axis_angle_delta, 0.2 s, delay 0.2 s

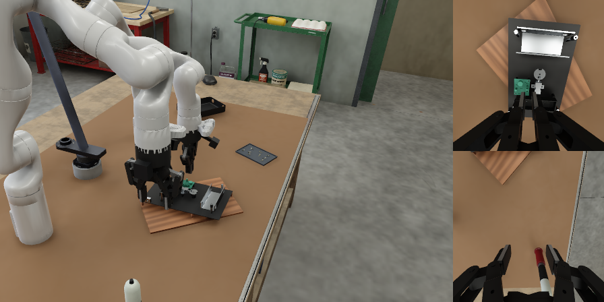R 473 -346 276, 0 0 -100, 100 -3 0, 58. L 402 11 132, 1 0 -100, 13 -99 0, 11. Camera 830 -972 829, -25 82 -51, 94 33 6

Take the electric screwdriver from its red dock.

right position: 1.7 -6.5 1.8; rotation: 0.00 0.00 -1.00 31.8
left position: 3.0 8.2 0.1; rotation: -0.01 0.03 1.00 14.3; gripper: 1.1
